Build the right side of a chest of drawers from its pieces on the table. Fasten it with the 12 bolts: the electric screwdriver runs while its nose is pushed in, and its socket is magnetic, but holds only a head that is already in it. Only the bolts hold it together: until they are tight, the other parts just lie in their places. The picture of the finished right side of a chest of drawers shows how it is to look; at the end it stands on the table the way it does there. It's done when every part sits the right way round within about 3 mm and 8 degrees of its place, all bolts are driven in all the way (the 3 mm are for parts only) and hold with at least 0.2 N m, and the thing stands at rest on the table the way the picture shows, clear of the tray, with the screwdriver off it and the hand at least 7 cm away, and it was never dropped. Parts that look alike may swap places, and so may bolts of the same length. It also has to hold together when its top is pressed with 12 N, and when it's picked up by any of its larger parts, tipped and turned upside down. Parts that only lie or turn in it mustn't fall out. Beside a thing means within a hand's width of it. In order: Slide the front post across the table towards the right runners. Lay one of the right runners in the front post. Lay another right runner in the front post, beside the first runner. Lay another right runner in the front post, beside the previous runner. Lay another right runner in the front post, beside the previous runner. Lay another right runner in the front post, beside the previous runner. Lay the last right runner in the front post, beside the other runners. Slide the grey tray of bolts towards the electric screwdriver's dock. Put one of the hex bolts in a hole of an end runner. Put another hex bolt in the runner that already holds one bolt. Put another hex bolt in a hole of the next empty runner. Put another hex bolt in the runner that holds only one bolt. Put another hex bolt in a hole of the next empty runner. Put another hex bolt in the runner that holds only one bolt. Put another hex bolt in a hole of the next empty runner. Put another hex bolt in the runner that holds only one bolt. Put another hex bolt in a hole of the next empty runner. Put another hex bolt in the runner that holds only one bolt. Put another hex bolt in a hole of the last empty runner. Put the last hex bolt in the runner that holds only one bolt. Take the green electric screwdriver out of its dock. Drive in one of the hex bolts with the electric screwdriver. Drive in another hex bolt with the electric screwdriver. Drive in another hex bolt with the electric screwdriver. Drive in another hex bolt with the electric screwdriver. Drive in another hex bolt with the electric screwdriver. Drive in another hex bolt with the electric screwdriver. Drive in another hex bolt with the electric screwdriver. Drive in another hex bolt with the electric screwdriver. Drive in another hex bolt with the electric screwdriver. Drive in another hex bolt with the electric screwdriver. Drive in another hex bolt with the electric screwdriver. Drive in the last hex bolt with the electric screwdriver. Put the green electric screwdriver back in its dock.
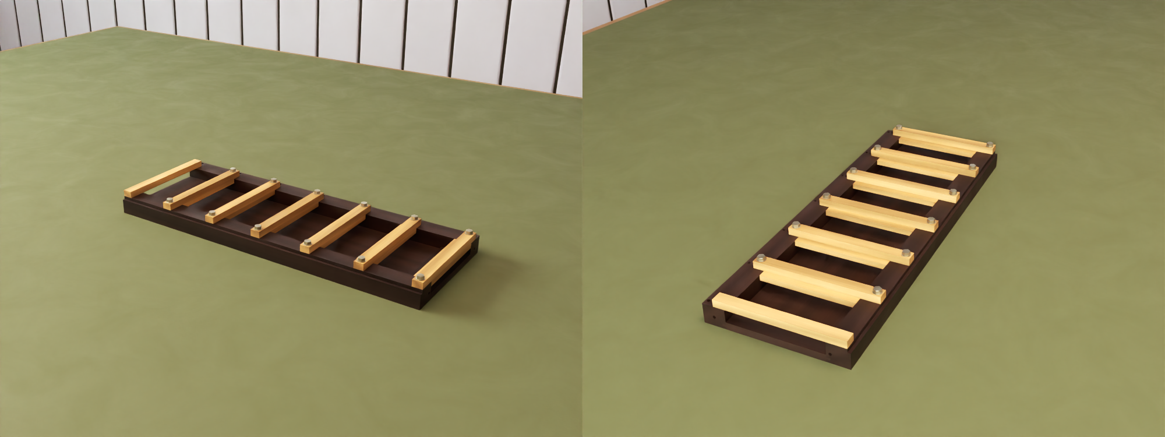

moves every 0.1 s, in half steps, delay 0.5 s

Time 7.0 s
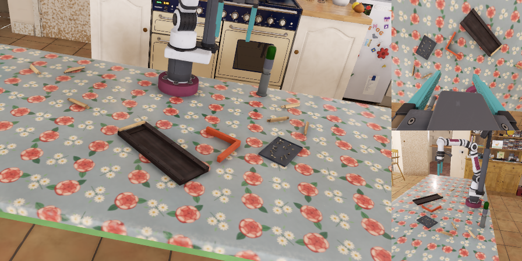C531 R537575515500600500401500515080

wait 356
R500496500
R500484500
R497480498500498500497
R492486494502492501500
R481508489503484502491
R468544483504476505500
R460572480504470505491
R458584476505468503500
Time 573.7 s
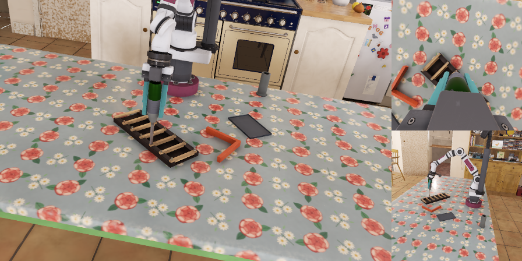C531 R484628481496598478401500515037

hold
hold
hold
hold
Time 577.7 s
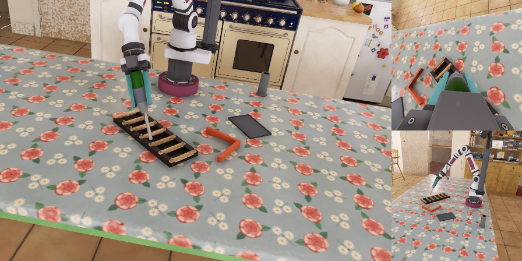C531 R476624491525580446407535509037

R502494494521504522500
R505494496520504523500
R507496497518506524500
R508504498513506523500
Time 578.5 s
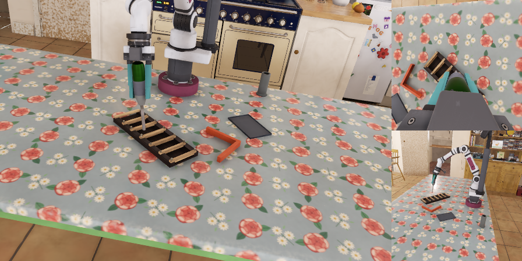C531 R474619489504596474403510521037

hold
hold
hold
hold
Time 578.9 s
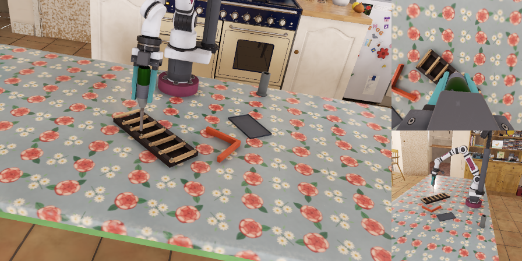C531 R475622489495598479403500524037

hold
hold
hold
hold
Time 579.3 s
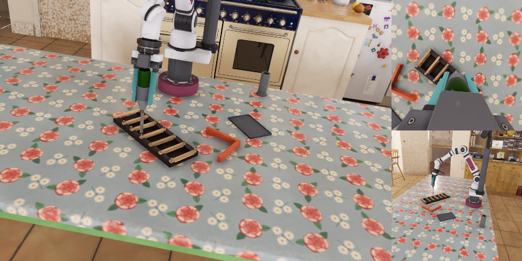C531 R475623489495598479403500524037

hold
hold
hold
hold
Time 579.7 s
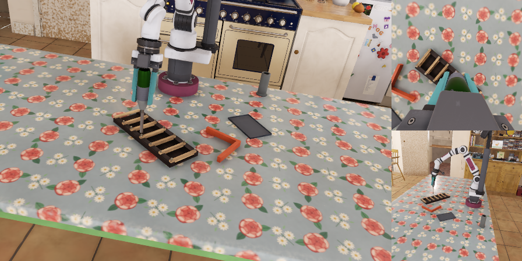C531 R475623489495598479403500524037

hold
hold
hold
hold
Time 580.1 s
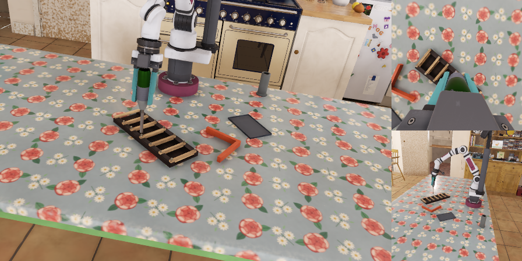C531 R475623489495598479403500524037

hold
hold
hold
hold
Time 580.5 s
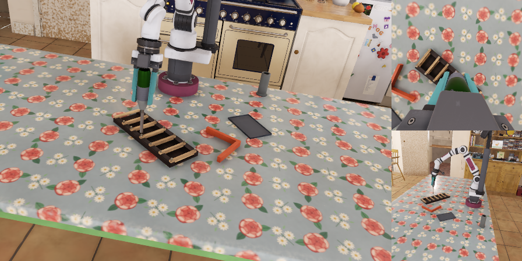C531 R475623489495598479403500524037

hold
hold
hold
hold
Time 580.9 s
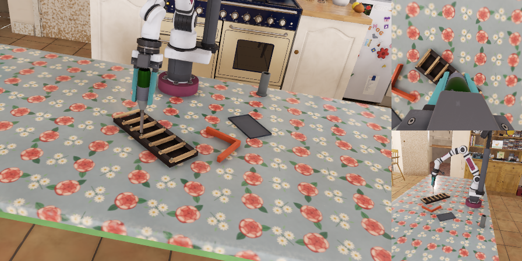C531 R475623489495598479403500524037

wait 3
R501502503
R500504507
R500504507
R501506506
R501506503
R500504500
R501502498
R499502497
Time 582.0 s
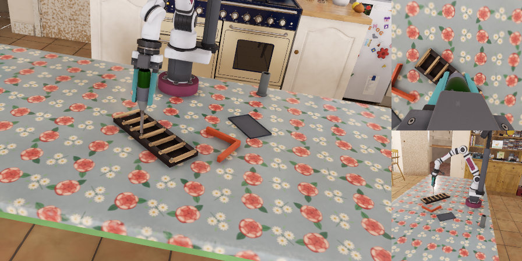C531 R475624490495598479403500524037

R498502499
R499500502
R499500502
R499500502
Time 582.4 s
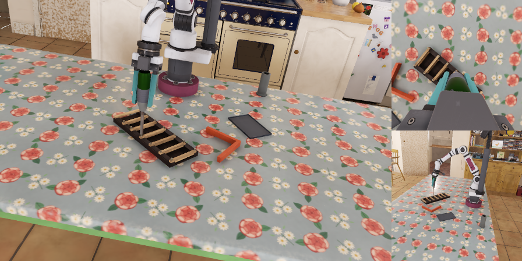C531 R475625491495598479403500524037

R499502502
hold
R500504500
R500506500
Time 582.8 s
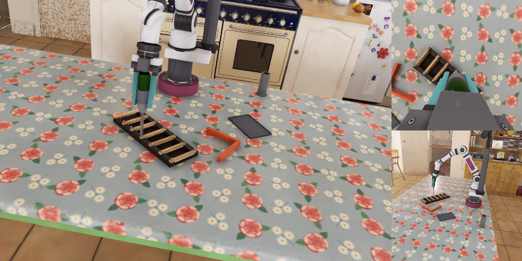C531 R475626490495598479403500524037

hold
hold
R500506500
hold
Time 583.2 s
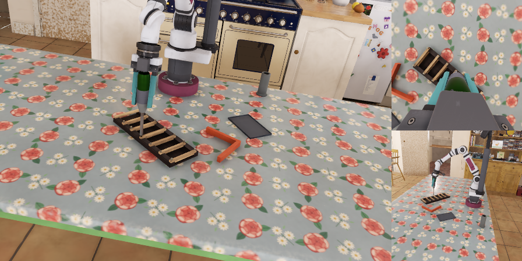C531 R475626491495598479403501524037

R500506500
hold
R499506502
hold
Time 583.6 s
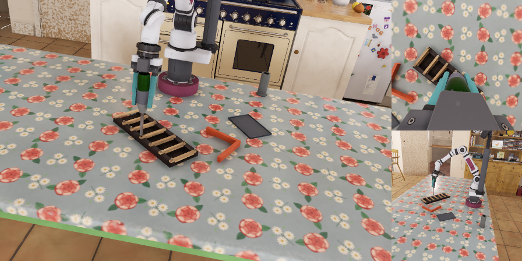C531 R475627491495598479403500524037

hold
hold
hold
hold
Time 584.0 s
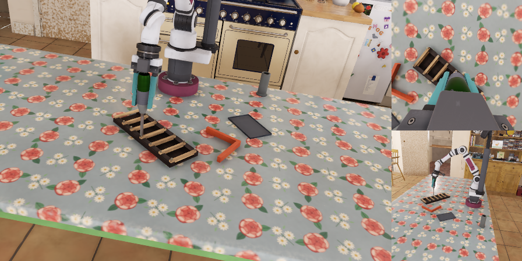C531 R475627490495598479403501524037

hold
hold
hold
hold
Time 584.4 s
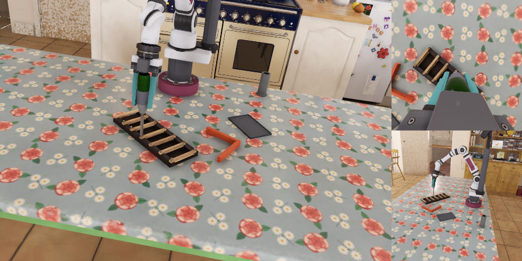C531 R475627490495598479403501524037

hold
hold
hold
hold
